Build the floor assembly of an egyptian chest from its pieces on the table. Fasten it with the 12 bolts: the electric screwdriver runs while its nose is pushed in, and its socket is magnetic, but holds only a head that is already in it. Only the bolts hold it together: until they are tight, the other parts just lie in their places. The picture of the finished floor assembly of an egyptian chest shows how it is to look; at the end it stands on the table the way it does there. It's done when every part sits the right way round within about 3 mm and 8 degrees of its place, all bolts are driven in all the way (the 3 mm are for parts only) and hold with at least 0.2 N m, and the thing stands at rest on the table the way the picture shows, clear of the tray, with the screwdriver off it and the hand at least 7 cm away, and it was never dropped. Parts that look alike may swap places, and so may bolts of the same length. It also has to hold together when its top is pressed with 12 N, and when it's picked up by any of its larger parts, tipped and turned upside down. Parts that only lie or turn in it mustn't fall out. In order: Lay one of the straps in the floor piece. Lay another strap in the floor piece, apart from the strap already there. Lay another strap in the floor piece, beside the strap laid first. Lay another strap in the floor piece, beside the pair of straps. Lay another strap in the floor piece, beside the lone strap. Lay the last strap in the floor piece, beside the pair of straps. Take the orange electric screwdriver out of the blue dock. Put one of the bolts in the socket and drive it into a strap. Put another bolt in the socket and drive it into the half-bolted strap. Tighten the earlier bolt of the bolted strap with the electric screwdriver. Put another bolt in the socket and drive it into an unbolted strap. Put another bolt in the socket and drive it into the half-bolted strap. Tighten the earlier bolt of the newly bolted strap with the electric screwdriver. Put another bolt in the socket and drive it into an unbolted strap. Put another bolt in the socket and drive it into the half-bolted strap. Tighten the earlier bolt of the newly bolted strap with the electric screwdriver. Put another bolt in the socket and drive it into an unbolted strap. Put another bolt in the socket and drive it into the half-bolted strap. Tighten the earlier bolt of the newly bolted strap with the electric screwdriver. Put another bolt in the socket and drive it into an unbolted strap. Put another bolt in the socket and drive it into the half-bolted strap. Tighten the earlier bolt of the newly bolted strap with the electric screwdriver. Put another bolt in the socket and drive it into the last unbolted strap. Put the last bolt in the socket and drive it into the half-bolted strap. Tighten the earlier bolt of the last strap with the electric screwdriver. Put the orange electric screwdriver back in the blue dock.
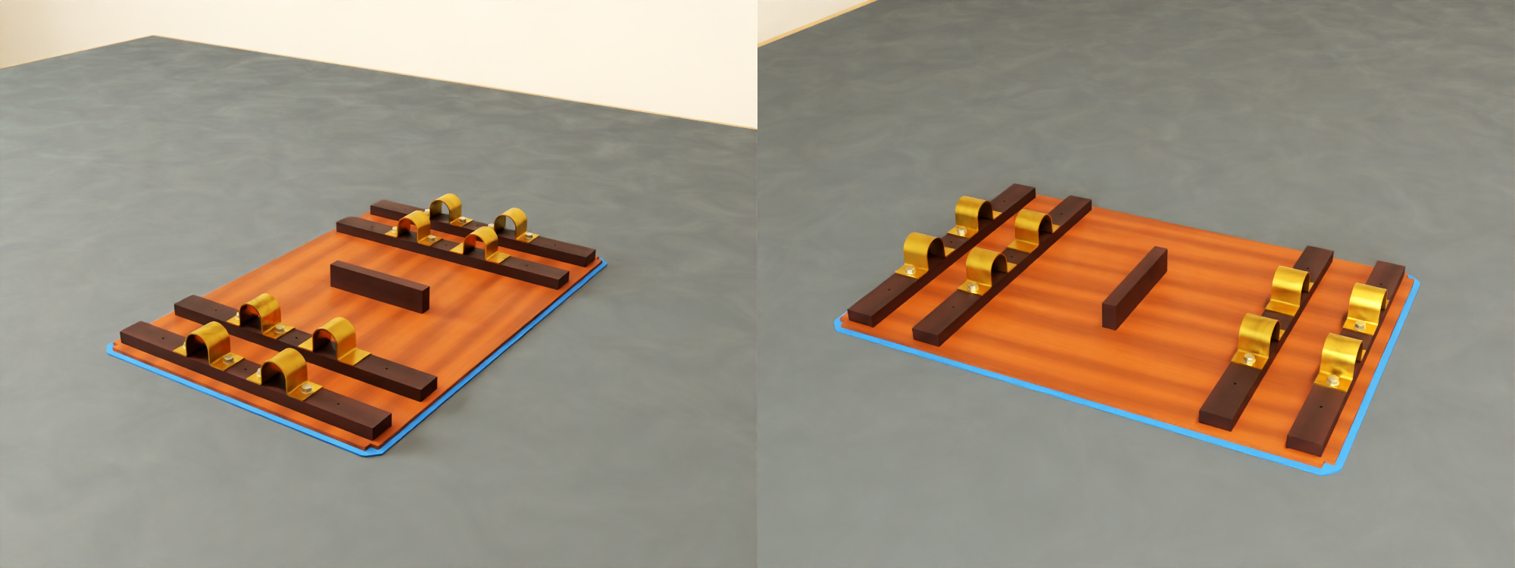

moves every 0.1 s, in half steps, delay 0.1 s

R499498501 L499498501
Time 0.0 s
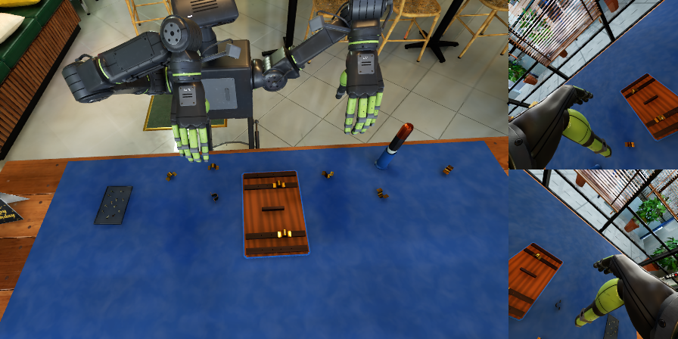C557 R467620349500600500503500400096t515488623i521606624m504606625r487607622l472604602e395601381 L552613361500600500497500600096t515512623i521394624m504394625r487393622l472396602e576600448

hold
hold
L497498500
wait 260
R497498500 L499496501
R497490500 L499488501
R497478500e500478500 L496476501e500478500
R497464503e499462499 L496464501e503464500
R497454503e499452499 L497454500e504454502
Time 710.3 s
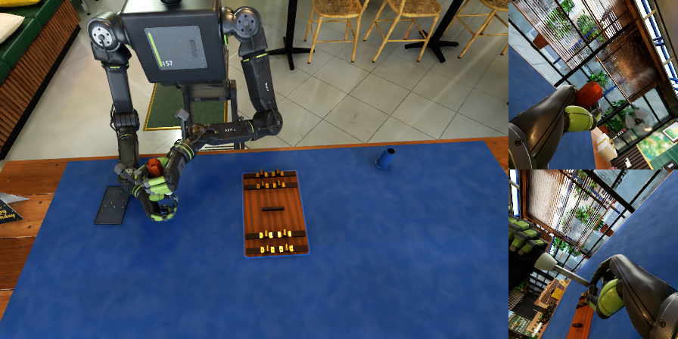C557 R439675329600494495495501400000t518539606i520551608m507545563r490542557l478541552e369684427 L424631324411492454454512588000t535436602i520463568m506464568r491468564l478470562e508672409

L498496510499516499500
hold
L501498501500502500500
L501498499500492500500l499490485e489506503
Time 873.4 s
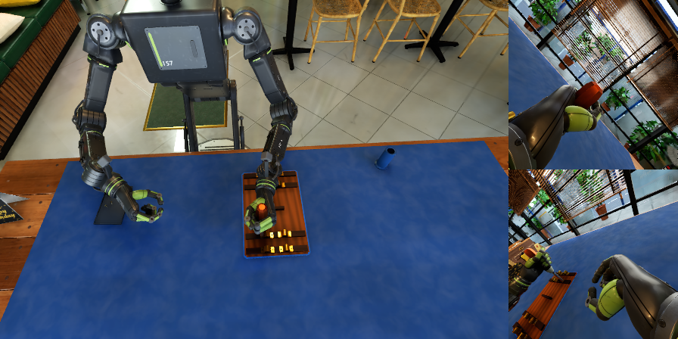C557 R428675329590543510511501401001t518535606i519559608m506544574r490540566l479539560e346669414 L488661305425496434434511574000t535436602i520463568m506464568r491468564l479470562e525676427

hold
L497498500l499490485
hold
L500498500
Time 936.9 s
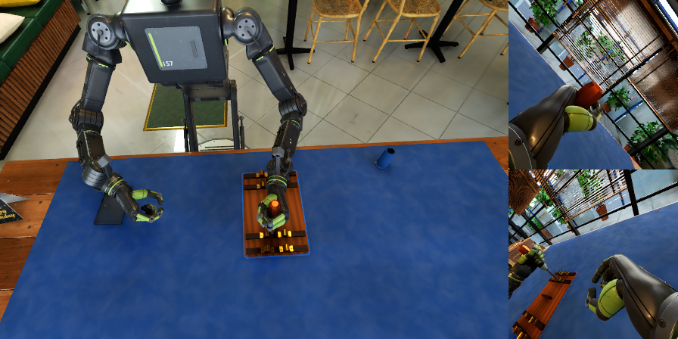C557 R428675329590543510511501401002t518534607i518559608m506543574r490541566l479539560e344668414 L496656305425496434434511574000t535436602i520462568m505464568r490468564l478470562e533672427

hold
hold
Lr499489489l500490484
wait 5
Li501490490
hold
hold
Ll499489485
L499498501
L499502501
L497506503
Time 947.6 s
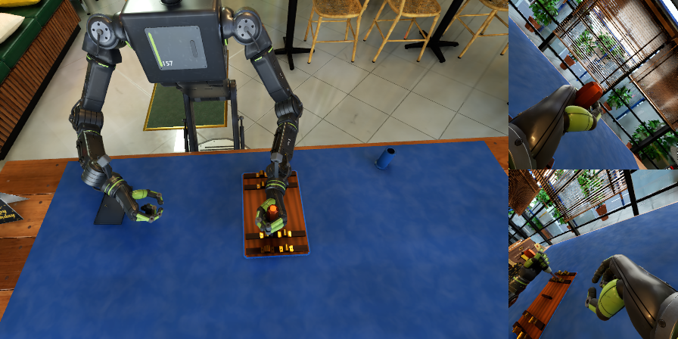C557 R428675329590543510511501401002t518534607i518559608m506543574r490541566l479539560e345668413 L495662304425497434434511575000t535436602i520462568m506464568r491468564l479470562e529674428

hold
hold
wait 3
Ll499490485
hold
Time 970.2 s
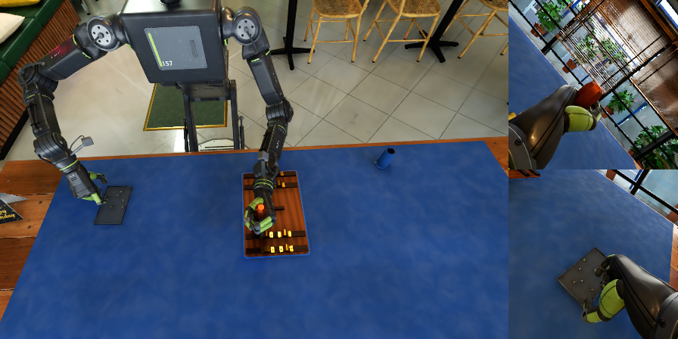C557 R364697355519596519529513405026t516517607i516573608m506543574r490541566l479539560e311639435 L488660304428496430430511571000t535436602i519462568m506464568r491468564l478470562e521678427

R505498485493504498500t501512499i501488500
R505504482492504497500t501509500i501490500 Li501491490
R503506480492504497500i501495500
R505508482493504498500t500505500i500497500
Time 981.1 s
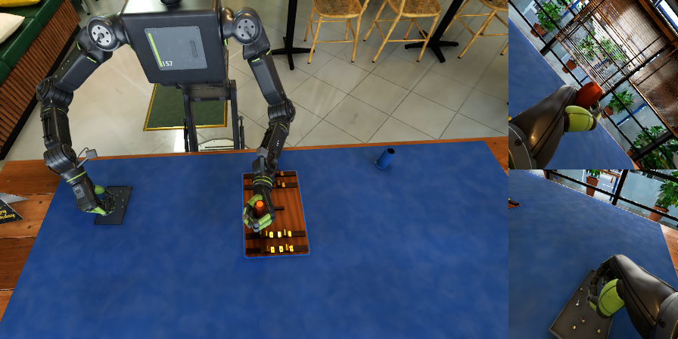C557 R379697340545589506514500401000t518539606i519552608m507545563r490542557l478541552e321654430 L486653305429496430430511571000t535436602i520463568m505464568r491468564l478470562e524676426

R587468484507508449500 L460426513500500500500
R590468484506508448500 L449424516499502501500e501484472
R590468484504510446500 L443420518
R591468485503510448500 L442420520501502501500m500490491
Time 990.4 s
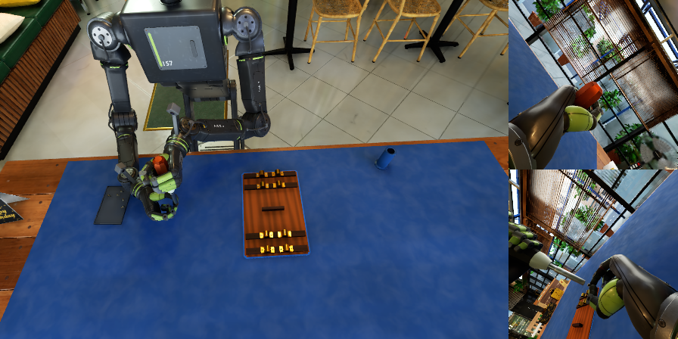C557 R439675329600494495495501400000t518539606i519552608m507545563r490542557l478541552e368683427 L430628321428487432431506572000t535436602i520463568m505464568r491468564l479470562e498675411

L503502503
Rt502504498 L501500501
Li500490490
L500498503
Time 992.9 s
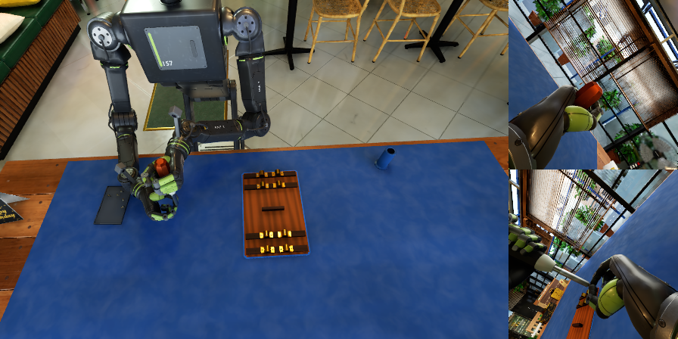C557 R439675329600494495495501400000t519539607i520551608m507545563r490542557l478541552e368683427 L430630321427486433432506573000t535436602i520462568m505464568r491468564l479470562e498676412

L500498503500506497500e516496493
L501498504
L500496506500502500500
L500498506500500500500i501491489
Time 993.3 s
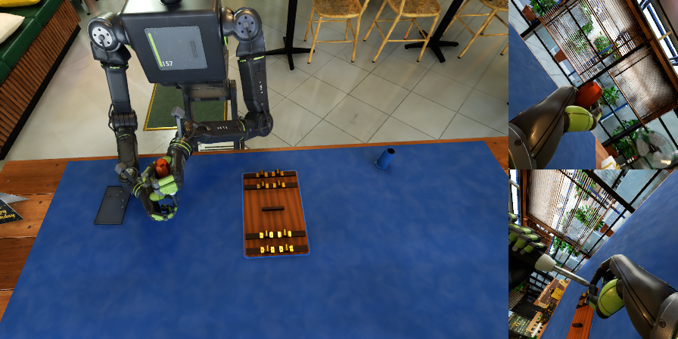C557 R439675329600494495495501400000t519539606i520551608m507545563r490542557l478541552e368683427 L429630321425486436435506575000t535436602i520462568m506464568r491468564l479470562e500676412

L500498503501496499500
L500498500501494499500
L499498499501494499500e492498497
L501496499501492499500
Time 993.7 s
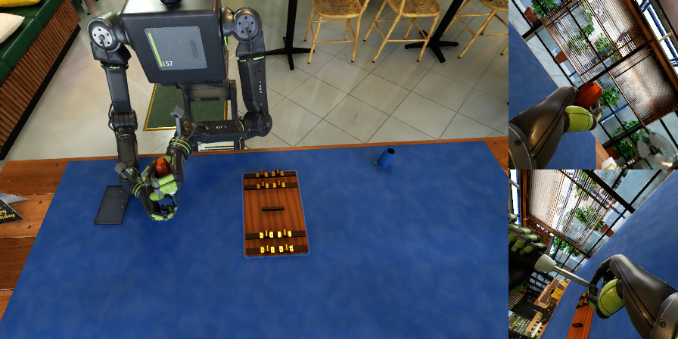C557 R439675329600494495495501400000t518539606i520551608m507545563r490542557l478541552e368683427 L429630321426486434433506574000t535436602i520463568m506464568r491468564l479470562e499676412

L501496499501492499500
L504496499503492500500m500490490
L504496499503492500500
L504496502500494500500l499490485
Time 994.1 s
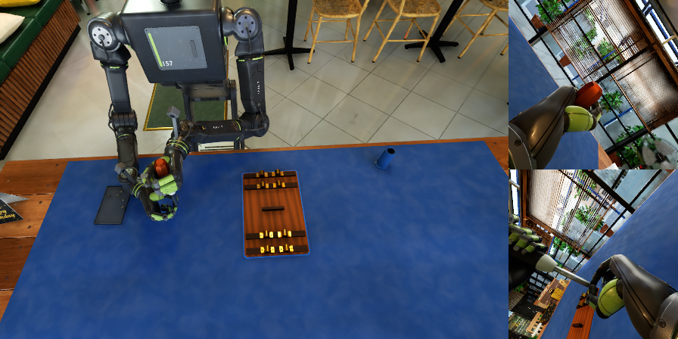C557 R439675329600494495495501400000t519539607i520551608m507545563r490542557l478541552e368683427 L430630320430487430429505570000t535436602i520463568m506464568r491468564l479470562e496676412

L504496502501496499500
L503498503501498499500
L501496504500502497500
L498496504500504497500i500490490
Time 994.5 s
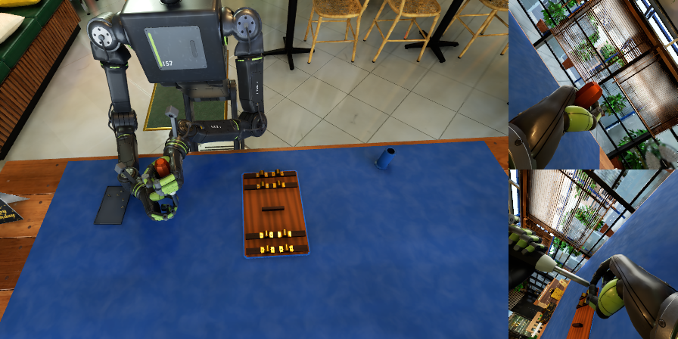C557 R439675329600494495495501400000t518539607i519551608m507545563r490542557l478541552e368683427 L430630320432486428427505568000t535436602i520463568m506464568r491468564l478470562e495677413

L497496506501506499500
L497498506501508499500
L498498504499508499500i501490490
L497498506499512499500e526494492
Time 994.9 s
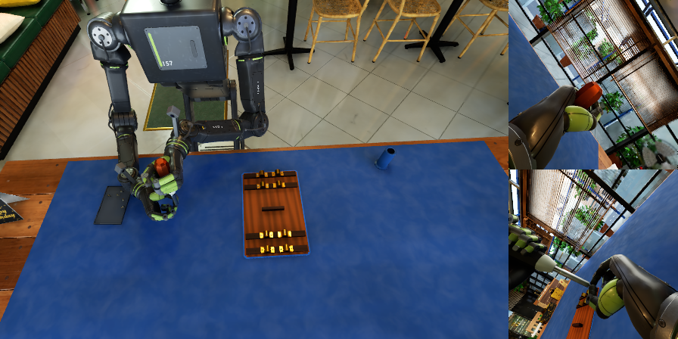C557 R439675329600494495495501400000t518539607i520551608m507545563r490542557l478541552e368683427 L430630321429486431430506571000t535436602i519463568m506464568r491468564l478470562e496677413

Rt500505497 L497498506501516499500
L500496506501512499500
L501496504
L503498500501492499500
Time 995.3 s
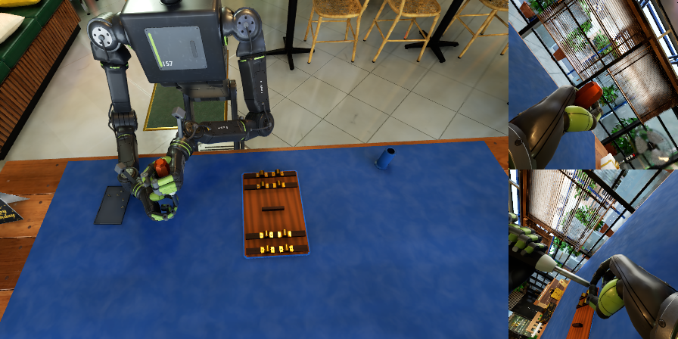C557 R439675329600494495495501400000t518539606i520551608m507545563r490542557l478541552e368683427 L429630322423486438437506577000t535436602i520462568m506464568r491468564l478470562e502676412

L506498497503482500500
L504498496503478500500m499490490
L504498496503478500500i502490490
L504498499501488499500
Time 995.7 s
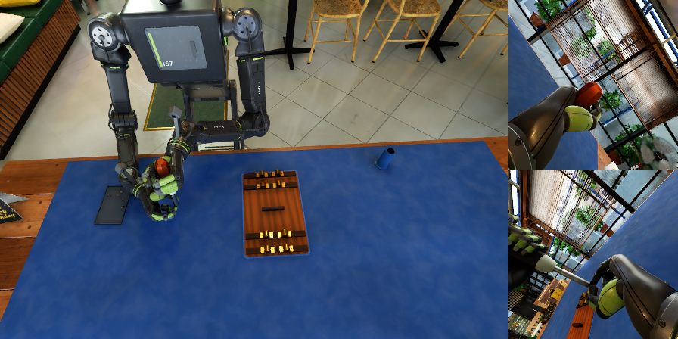C557 R439675329600494495495501400000t518539606i519551608m507545563r490542557l478541552e368683427 L430630320430486430429505570000t535436602i520462568m505464568r491468564l478470562e496677413

L501498501501502499500l500489485
L498496504500510500500e521494493
L500494506499512499500
L500494506499510499500
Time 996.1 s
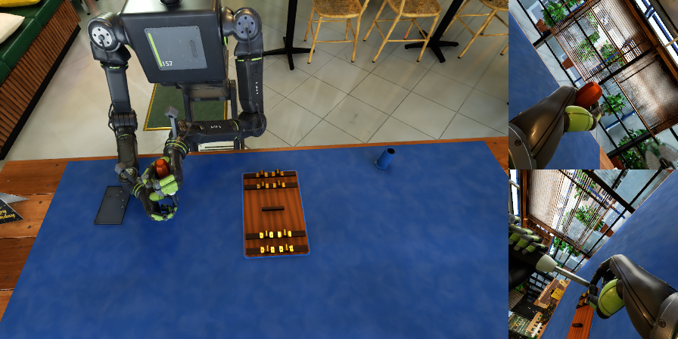C557 R439675329600494495495501400000t518539606i519552608m507545563r490542557l478541552e368683427 L430630320431487429428505569000t535436602i520462568m505464568r491468564l478470562e495677413

L500492503
L500486503
L501480504
L503482503
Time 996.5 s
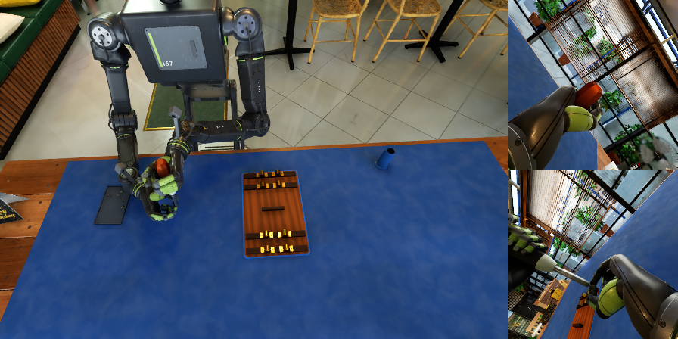C557 R439675329600494495495501400000t518539606i520551608m507545563r490542557l478541552e368683427 L430629320428486432431506572000t535436602i520462568m505464568r491468564l479470562e497676412

Rt500504498i500496498 L503486503
L501490501m500490491
hold
Ri501497498
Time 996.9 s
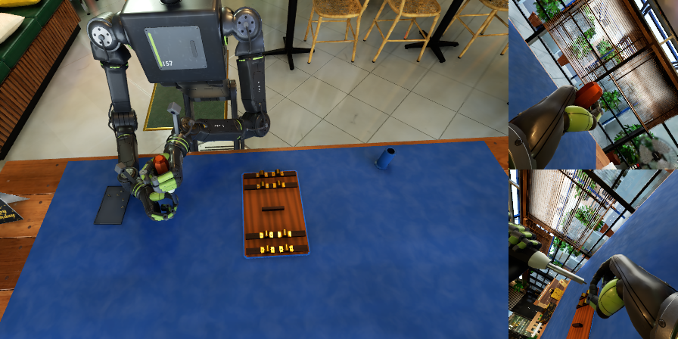C557 R439675329600494495495501400000t518540606i519550607m507545563r490542557l478541552e368683427 L430627321428486432431506572000t535436602i520462568m505464568r491468564l479470562e497675411

hold
Rt500505498 Li501491489
Lm500490490
hold
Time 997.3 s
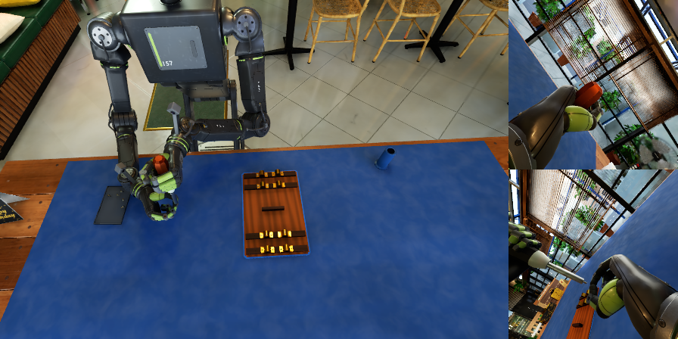C557 R439675329600494495495501400000t518541606i520550607m507545563r490542557l478541552e368683427 L430627320428486432431506572000t535436602i520463568m506464568r491468564l479470562e497675411

hold
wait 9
Li500490490
hold
Ll499490486
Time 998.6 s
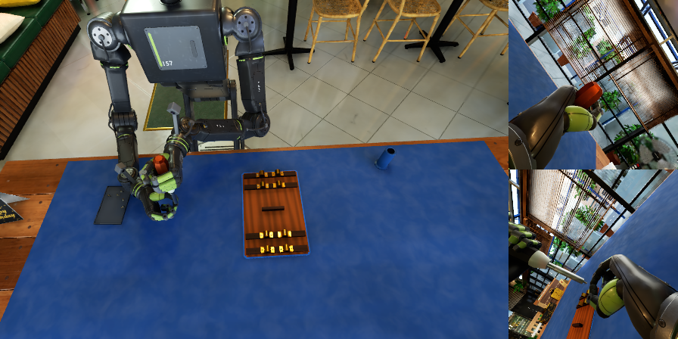C557 R439675329600494495495501400000t518541606i520550607m507545563r490542557l478541552e368683427 L430627320428486432431506572000t535436602i520462568m506464568r491468564l479470562e497675411

hold
Li501490490
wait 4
Li502491490
hold
Ll500490485
hold
hold
hold
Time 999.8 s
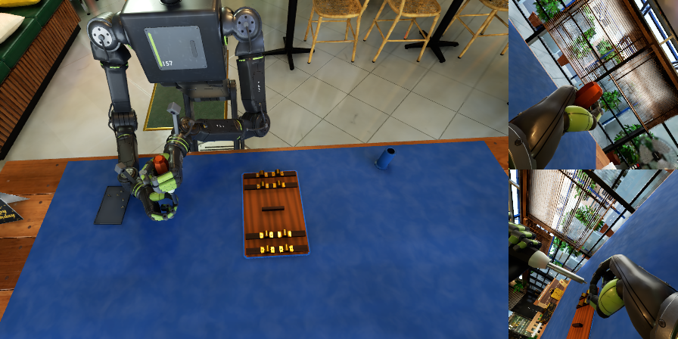C557 R439675329600494495495501400000t518541606i520550607m507545563r490542557l478541552e368683427 L430627320428486432431506572000t535436602i520462568m506464568r491468564l478470562e497675411

hold
hold
hold
hold
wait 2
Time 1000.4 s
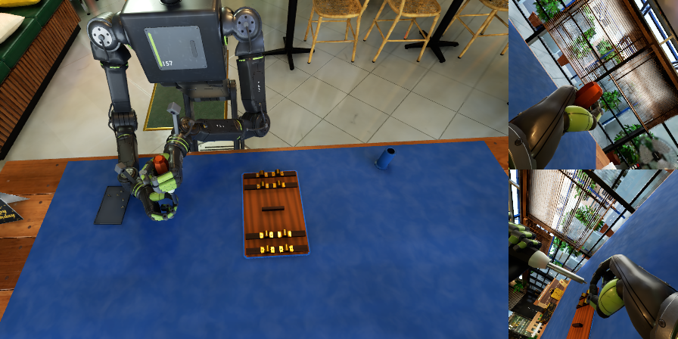C557 R439675329600494495495501400000t518541606i520550607m507545563r490542557l478541552e368683427 L430627320428486432431506572000t535436602i520463568m506464568r491468564l478470562e497675411

hold
Li501491489
hold
hold
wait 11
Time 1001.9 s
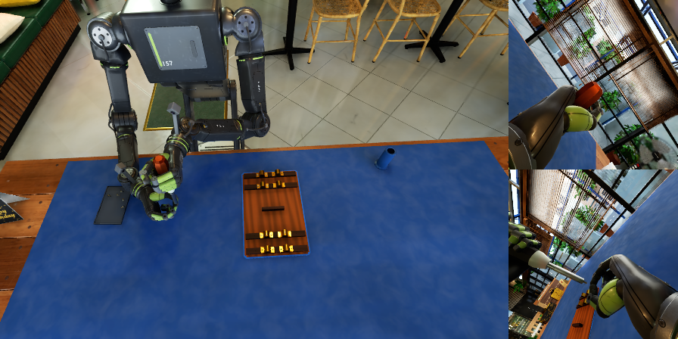C557 R439675329600494495495501400000t518541606i520550607m507545563r490542557l478541552e368683427 L430627320428486432431506572000t535436602i520463568m506464568r491468564l478470562e497675411

hold
hold
Li500490490
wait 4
Li501490490
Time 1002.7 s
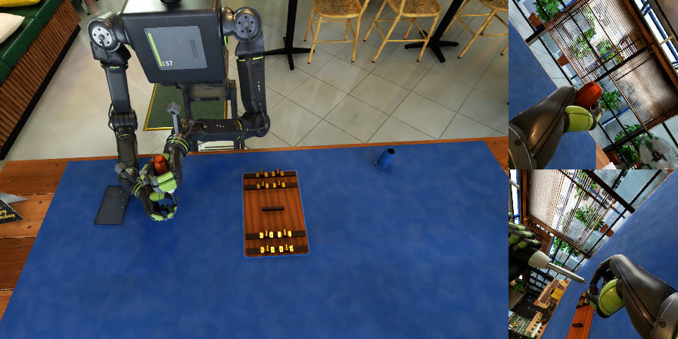C557 R439675329600494495495501400000t518541606i520550607m507545563r490542557l478541552e368683427 L430627320428486432431506572000t535436602i519462568m506464568r491468564l478470562e497675411

hold
hold
hold
Li502491490
hold
hold
Lm499490490
Ll499490484
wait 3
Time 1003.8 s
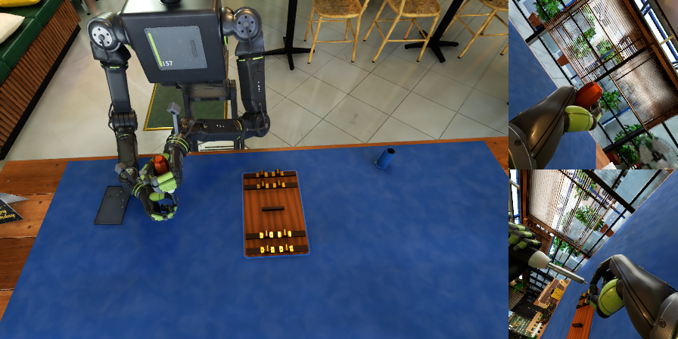C557 R439675329600494495495501400000t518541606i520550607m507545563r490542557l478541552e368683427 L430627320428486432431506572000t535436602i520462568m505464568r491468564l478470562e497675411

R499498501t500503498i500497498m500500501r500500501 L504494502501500499500i501491489m500490490
R494498503t500500499i500502500m500499505r500499502l501499503 L510490499
R489500503t500496500i499507501m500498508r500498506 L526488492e526492489
R482500504500498503500t500494500i499509500m499500506r500499504l500498507 L547492483502500496500l500489485
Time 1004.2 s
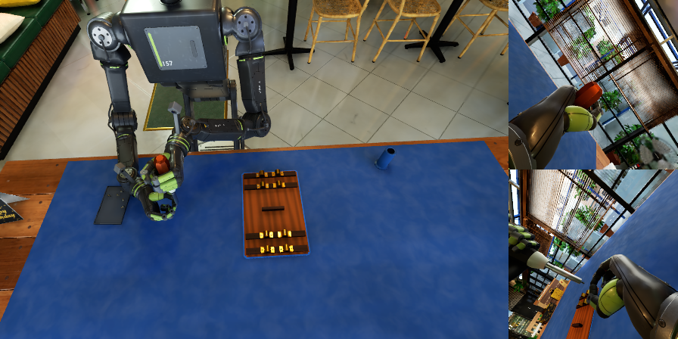C557 R438675329600494495495501400000t518540606i520553608m507544568r490541559l479540554e367683427 L432626320428486432431506572000t535436602i520463568m505464568r491468564l478470561e500675410

R479498504500496508500i499506500m499500506l500499505 L569498473502502496500e564484492
R479494501498496516500i499503500r500500502 L583504468502502496500
R482492501499494523500m500500502l500500502 L591512466502502496500i501490490e579480505
R483490500498490530500m500500501r500500502l500500501 L594518466502502493500r498488490
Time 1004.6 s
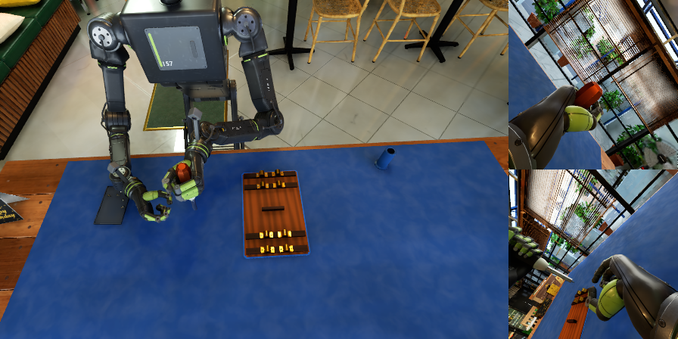C557 R434675329600502497497500400001t518535606i518559608m506544574r490541563l479539559e362682426 L447627313427488433432507573000t535436602i520463568m505464568r491468564l478470562e510672409

R484492498499488534500r500500502 L591524466e570478513
R486490500499490534500r500500502 L589530465502500496500
R486490500498490532500 L590534464503500494500
R487492501499490531500r500500501 L587538467502502493500
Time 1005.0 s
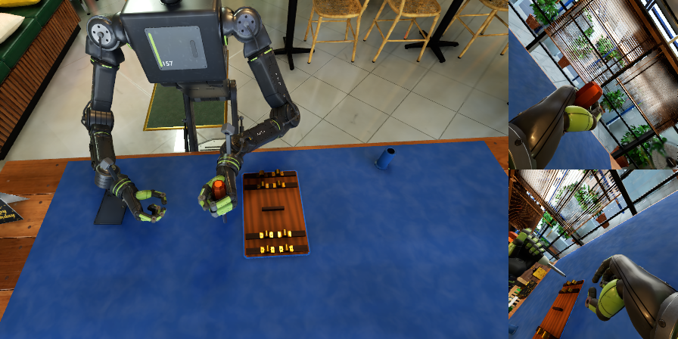C557 R430675329596526505505500400002t518534606i518559608m506544574r490541565l478539560e350674419 L466633305426491433433509573000t535436602i520463568m505464568r490468564l478470562e524668412

R490494501499492525500 L587540467
R493494501500496517500 L584544470502500496500
R496496501500498508500 L579544469503500494500
R499498501498498504500 L573546472503502494500
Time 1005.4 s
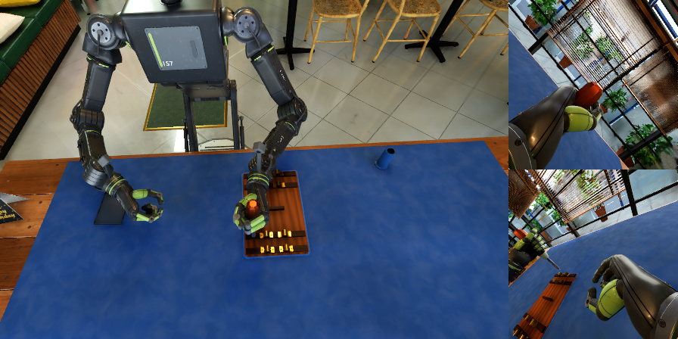C557 R428675329590542509510501400002t518534606i518559608m506544574r490540566l479539560e345668414 L485643298425494434434510574000t535436602i520463568m505464568r490468564l478470562e531667416

R499498501 L556544477r499489489
L536542485m500490491
L517534495
L504518502500498497500
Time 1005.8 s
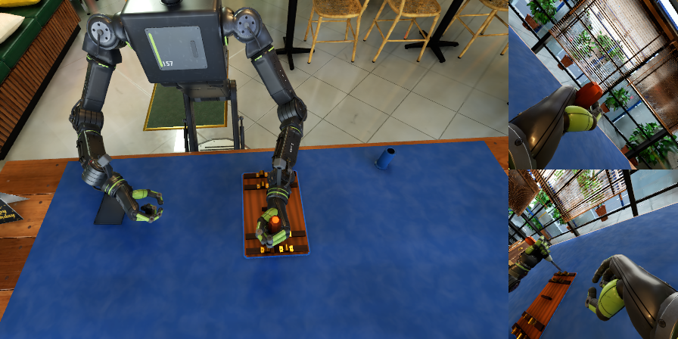C557 R428675329590543510510500401002t518534606i518559608m506544574r490540566l479539560e344668414 L496654293424495435435511575000t535436602i520463568m505464568r491468564l478470562e531667416

L500506503
L497500503
L499500501501500499500
hold
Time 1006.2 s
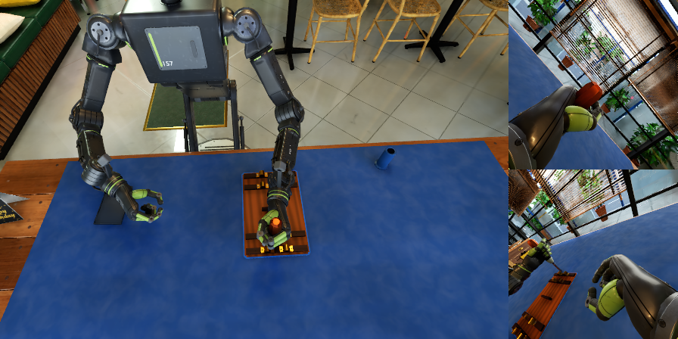C557 R428675329590543510510500401002t518534606i518559608m506544574r490540566l479539560e344668414 L496656293425495434434511574000t535436602i520463568m505464568r491468564l478470562e529669417

hold
R500498503 L500494503
hold
hold
hold
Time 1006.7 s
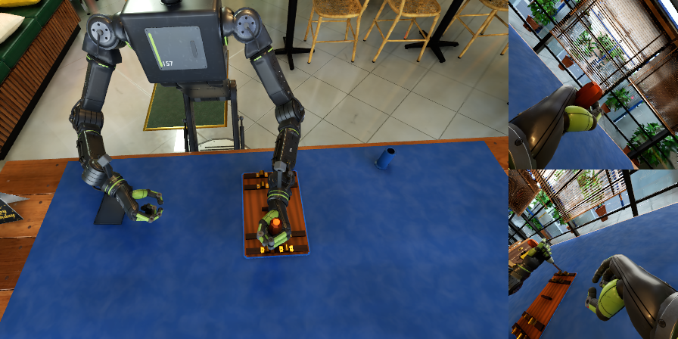C557 R428675329590543510510500401002t518534606i518559608m506544574r490540566l479539560e344668414 L496656293425496434434511575000t535436602i520463568m505464568r491468564l478470562e529669417

hold
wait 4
Lm500490490
hold
hold
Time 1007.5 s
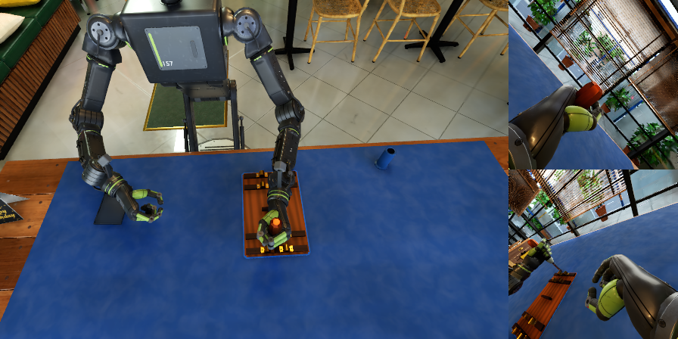C557 R428675329590543510510500401002t518534606i518559608m506544574r490540566l479539560e344668414 L496656293425496434434511575000t535436602i520463568m506464568r491468564l478470562e529669417

Lr499489489
Ll499490486
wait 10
Ll500489485
hold
hold
hold
hold
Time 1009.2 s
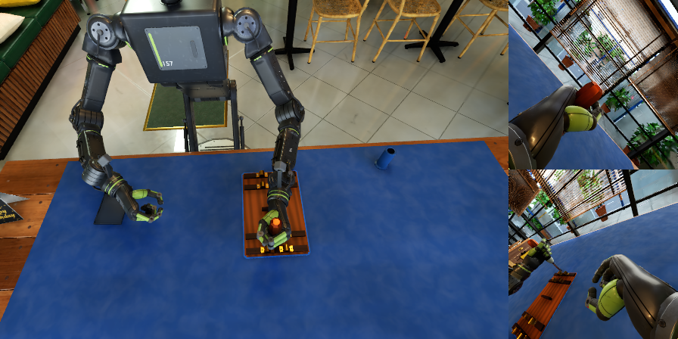C557 R428675329590543510510500401002t518534606i518559608m506544574r490540566l479539560e344668414 L496656293425496434434511575000t535436602i520462568m506464568r491468564l478470562e529669417

hold
hold
hold
hold
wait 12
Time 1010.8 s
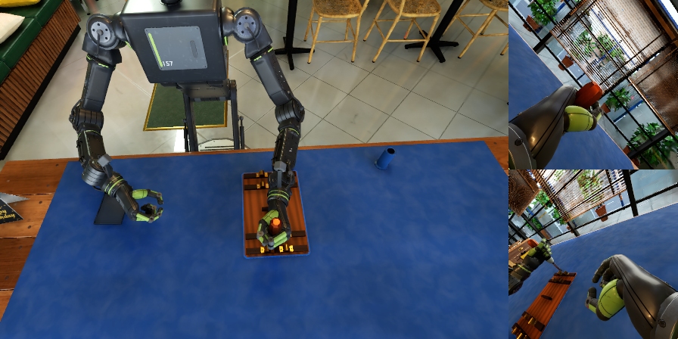C557 R428675329590543510510500401002t518534606i518559608m506544574r490540566l479539560e344668414 L496656293425496434434511575000t535436602i520462568m506464568r491468564l478470562e529669417

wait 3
L499498501
L500502503l499490486
L500504503
L500508503
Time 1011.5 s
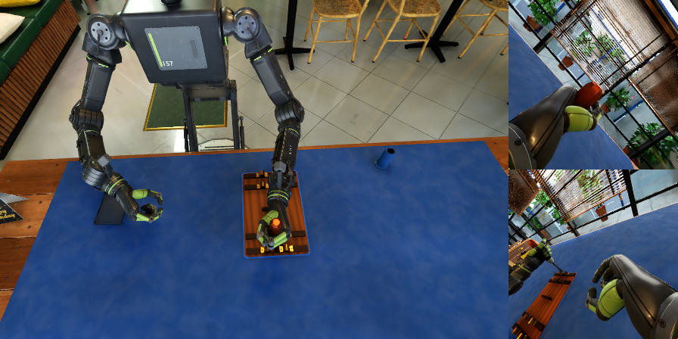C557 R428675329590543510510500401002t518534606i518559608m506544574r490540566l479539560e344668414 L496656293425495434434511575000t535436602i520462568m506464568r491468564l478470562e528669417

L499508501
L499508501
L499506501
L499504501
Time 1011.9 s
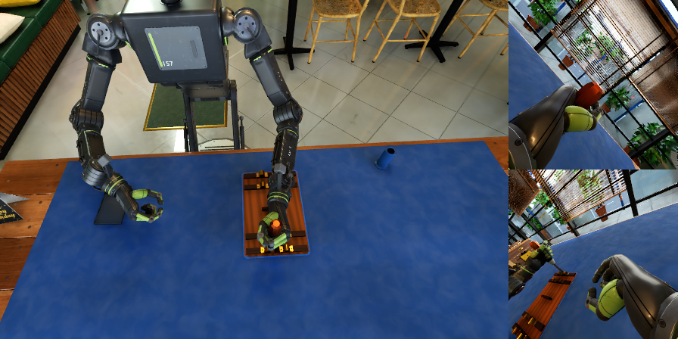C557 R428675329590543510510500401002t518534606i518559608m506544574r490540566l479539560e344668414 L496659293425496434434511575000t535436602i520462568m506464568r491468564l478470562e527670417

L500502503
hold
hold
L500496503m499490491
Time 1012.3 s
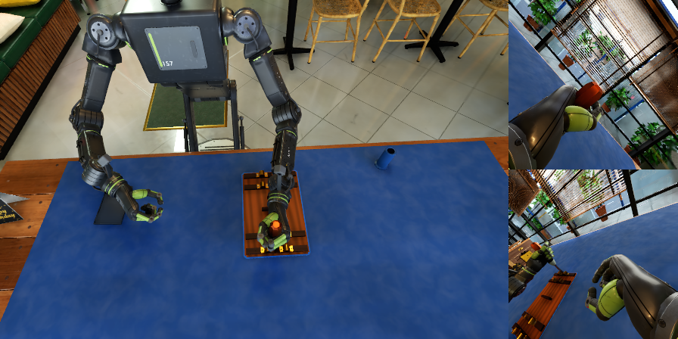C557 R428675329590543510510500401002t518534606i518559608m506544574r490540566l479539560e344668414 L496660293425496434434511575000t535436602i520462568m505464568r491468564l478470562e526671417

L498498504l500490485
L497498503
L496498501
hold
L497498500
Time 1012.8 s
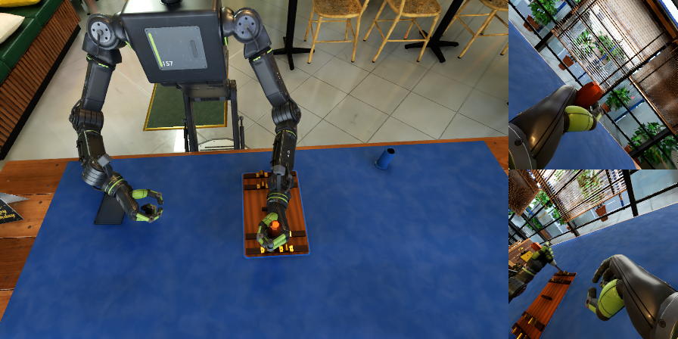C557 R428675329590543510510500401002t518534606i518559608m506544574r490540566l479539560e344668414 L496660293425496434434511575000t535436602i520462568m505464568r491468564l478470562e526671417

Lm500490490
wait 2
L500496503
hold
L501498504
hold
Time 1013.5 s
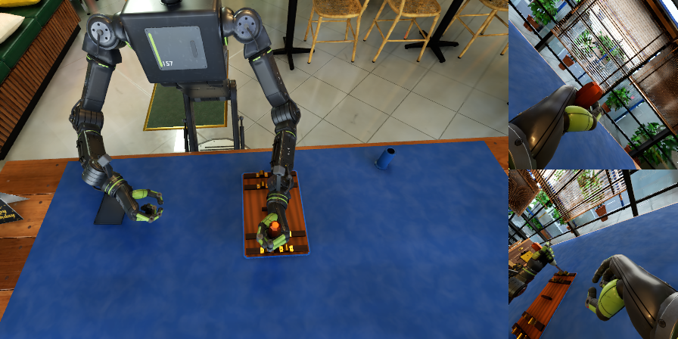C557 R428675329590543510510500401002t518534606i518559608m506544574r490540566l479539560e344668414 L496661293425496434434511575000t535436602i520462568m505464568r491468564l478470562e525671417

hold
hold
hold
Lm500490490
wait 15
L500498500m501490491
hold
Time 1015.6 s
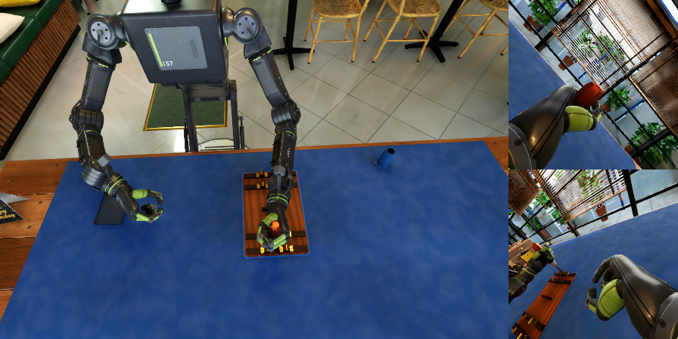C557 R428675329590543510510500401002t518534606i518559608m506544574r490540566l479539560e344668414 L496661293425496434434511575000t535436602i520462568m505464568r491468564l478470562e525671418

hold
L500496503
L501496504m500490490
hold
L498498504
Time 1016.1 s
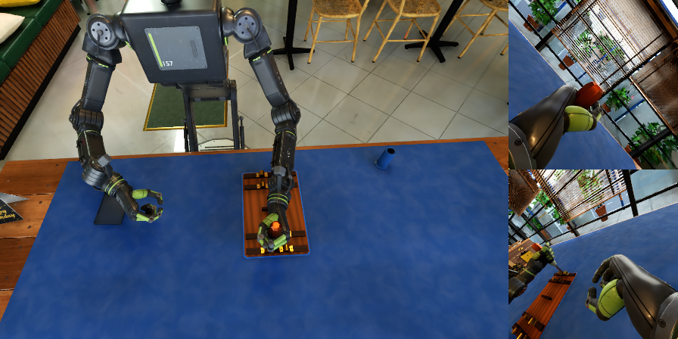C557 R428675329590543510510500401002t518534606i518559608m506544574r490540566l479539560e344668414 L496661293425496434434511575000t535436602i520462568m506464568r491468564l478470562e525671418

Lm499490490
L497498503
hold
L497498500
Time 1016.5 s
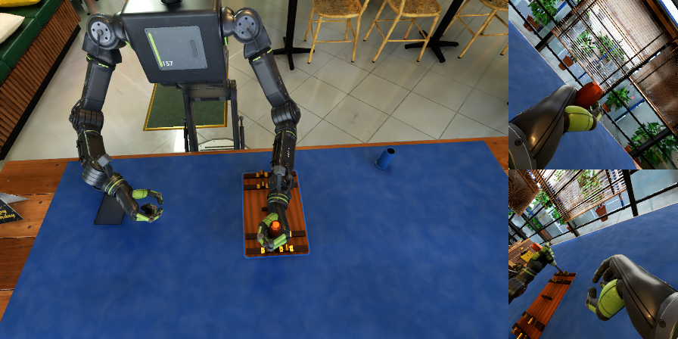C557 R428675329590543510510500401002t518534606i518559608m506544574r490540566l479539560e344668414 L496661293425496434434511575000t535436602i520462568m505464568r491468564l478470562e525671418

L500498500
hold
hold
hold
